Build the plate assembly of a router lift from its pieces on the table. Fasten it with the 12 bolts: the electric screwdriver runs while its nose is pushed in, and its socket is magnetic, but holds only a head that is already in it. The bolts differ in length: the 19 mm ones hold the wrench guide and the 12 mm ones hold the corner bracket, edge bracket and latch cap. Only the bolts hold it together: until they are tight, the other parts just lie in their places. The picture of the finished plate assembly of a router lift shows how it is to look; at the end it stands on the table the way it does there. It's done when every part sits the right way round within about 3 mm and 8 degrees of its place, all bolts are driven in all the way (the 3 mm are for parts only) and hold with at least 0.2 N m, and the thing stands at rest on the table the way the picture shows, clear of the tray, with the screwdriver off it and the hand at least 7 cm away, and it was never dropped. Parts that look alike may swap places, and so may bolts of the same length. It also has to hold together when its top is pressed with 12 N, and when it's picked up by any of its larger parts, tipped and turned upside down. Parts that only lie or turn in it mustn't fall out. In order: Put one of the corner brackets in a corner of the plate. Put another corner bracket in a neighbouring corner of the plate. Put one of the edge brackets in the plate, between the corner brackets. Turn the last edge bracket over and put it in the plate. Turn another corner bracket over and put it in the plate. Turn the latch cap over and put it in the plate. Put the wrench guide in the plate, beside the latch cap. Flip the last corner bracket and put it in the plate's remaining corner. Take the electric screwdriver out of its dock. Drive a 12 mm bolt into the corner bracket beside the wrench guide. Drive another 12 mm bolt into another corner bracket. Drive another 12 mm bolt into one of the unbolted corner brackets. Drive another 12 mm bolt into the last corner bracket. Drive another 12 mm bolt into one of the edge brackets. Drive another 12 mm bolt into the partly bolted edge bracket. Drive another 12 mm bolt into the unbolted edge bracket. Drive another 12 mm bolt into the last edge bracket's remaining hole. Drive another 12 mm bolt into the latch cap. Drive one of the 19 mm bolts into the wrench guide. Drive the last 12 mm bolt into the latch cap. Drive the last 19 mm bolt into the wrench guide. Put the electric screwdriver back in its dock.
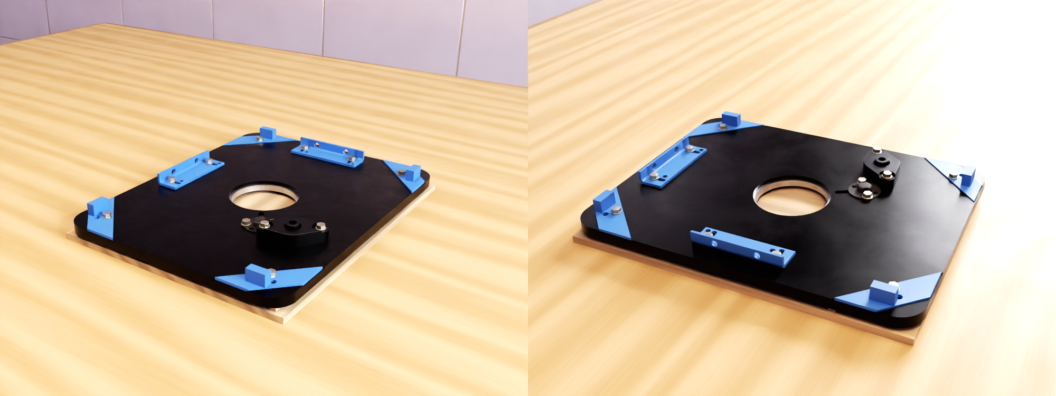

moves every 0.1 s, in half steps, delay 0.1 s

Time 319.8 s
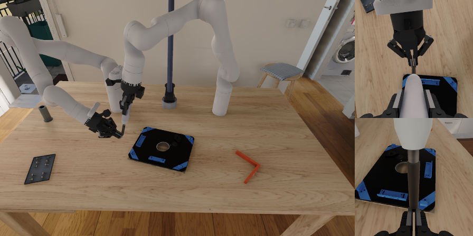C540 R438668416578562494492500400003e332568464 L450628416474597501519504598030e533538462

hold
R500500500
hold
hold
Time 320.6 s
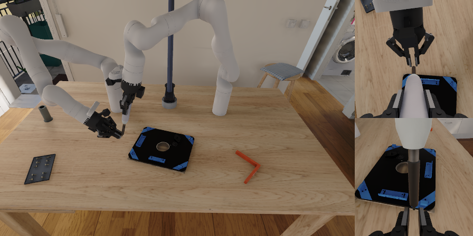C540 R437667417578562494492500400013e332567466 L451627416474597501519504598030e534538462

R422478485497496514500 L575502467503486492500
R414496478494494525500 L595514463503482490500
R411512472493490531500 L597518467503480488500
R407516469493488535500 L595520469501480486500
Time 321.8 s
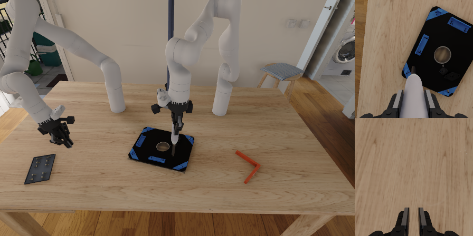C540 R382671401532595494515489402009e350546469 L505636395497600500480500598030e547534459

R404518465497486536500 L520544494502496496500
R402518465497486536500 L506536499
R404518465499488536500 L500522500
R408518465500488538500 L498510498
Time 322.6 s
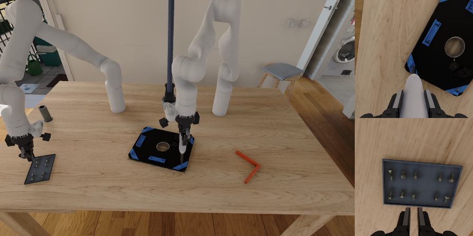C540 R344680387486599493536499407010e358549453 L511647392500600500476500597030e546536455

R498540496
R502532502 L500498498
R502520500
R504514498
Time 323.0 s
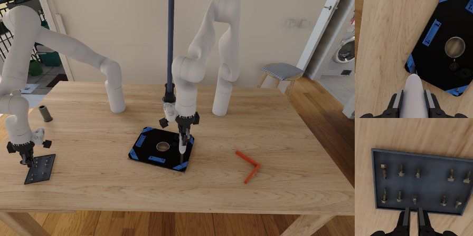C540 R342688387483598493537500407010e358553448 L511647392500600500476500597030e546536455

R500510498
R500508500
R498506502
hold
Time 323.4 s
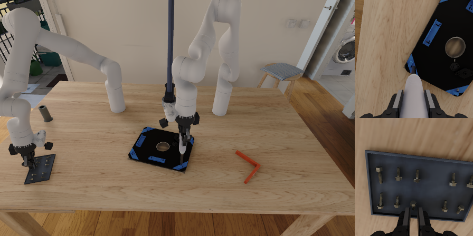C540 R342690386483598493537500407010e358554446 L511647392500600500476500597030e546536455

R500504500
hold
hold
hold
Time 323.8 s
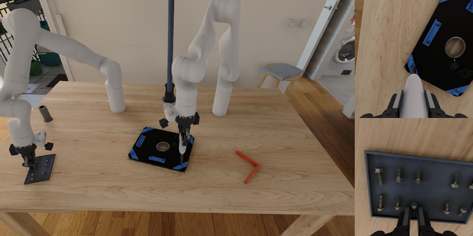C540 R342691387483598493537500407010e358554446 L511647392500600500476500597030e546536455

hold
hold
hold
hold
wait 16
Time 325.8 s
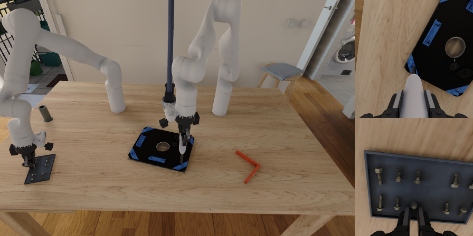C540 R342691387483598493537500407010e358554446 L511647392500600500476500597030e546536455

hold
hold
hold
hold
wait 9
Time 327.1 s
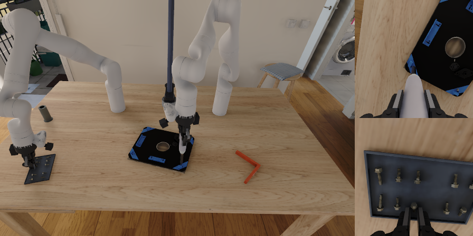C540 R342691387483598493537500407010e358554446 L511647392500600500476500597030e546536455

hold
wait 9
R500500500500500500490
L500500500
L500502498
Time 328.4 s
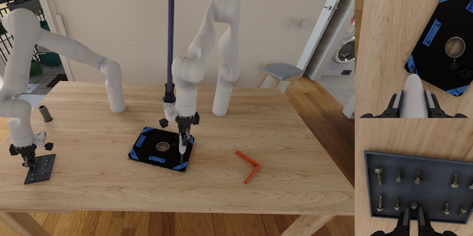C540 R342691387483598493537500407008e358554446 L511647392500600500476500597030e546536455

hold
L500502500
hold
L500500502
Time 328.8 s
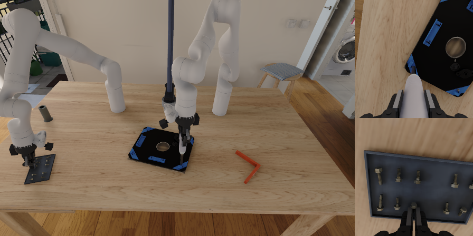C540 R342691387483598493537500407003e358554446 L511648392500600500476500597030e546536455

L500500500
hold
L500500502
hold
hold
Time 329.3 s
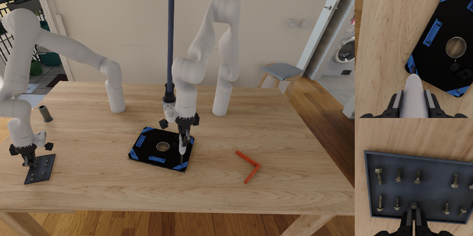C540 R342691387483598493537500407003e358554446 L511648392500600500476500597030e546536455

L500498500
L500500498
hold
L500502498
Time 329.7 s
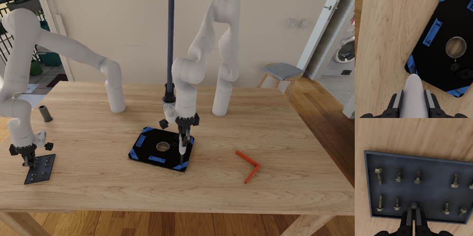C540 R342691387483598493537500407003e358554446 L511648392500600500476500597030e546536455

L500502500
hold
hold
hold
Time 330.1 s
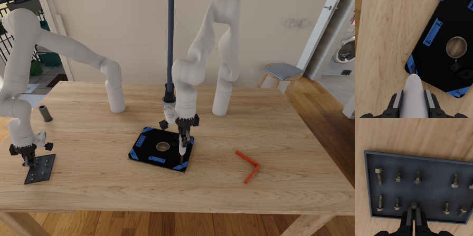C540 R342691387483598493537500407003e358554446 L511649392500600501476500597030e546537454

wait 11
R500496500 L500500500
R500482498 L500502500
R504464500 L502504500
R517442506499502494500 L502506500
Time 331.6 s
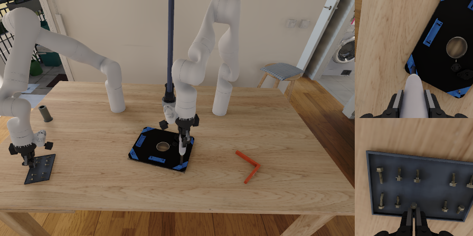C540 R342689386482598493537500407003e358554447 L511649392500600500476500597030e546537454

R538434514501506486500 L500506500
R567448524500508478500 L500508502
R593474531501510470500 L500510502498500500500
R604492536501512466500 L502510502
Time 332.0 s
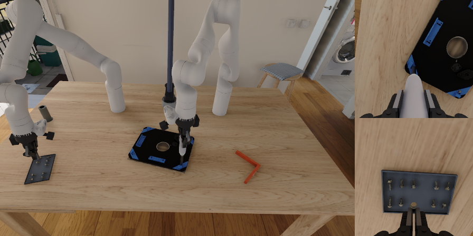C540 R352678390493600493533496406003e359547455 L511650392500600500476500597030e546537454

R604492534501514464500
R606492532500514462500
R608490532502512462500 L500510500
R608490532503512464500 L500510502
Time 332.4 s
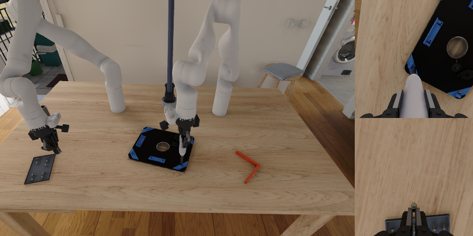C540 R377675397520598493520489403003e354546464 L511650392500600500476500597030e546537454

R608492532505512463500
R606492532504512463500 L500510502
R606494532506512463500
R605490530506510463500 L500510500
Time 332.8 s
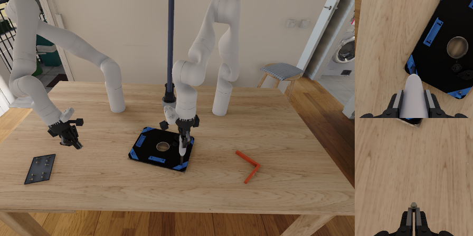C540 R396673403540592493510488401003e350547467 L511650392500600500476500597030e546537454

R606486532506510463500 L500510500
R605484530506510463500
R606486532508510463500 L500510500
R601488530508510463500
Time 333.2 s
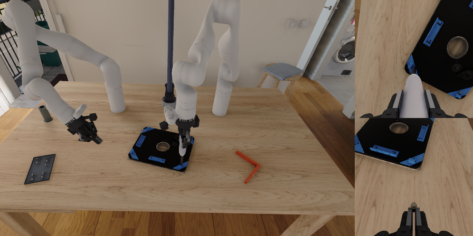C540 R418671409561579494500492400003e342553468 L511651392500600500476500597030e546537454

R593492527509510467500 L500510500
R573494523505508473500
R552494519504504480500 L500510500
R531496513503504488500 L500512500
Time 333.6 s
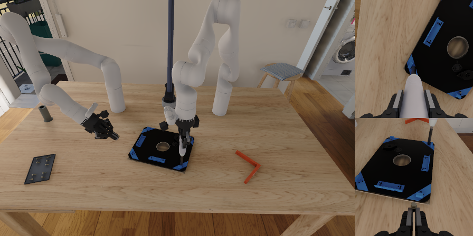C540 R435669415575566493493498400003e334565465 L511651392500600500476500597030e546537454

R519500510503502492500
hold
R502500504
L500512500
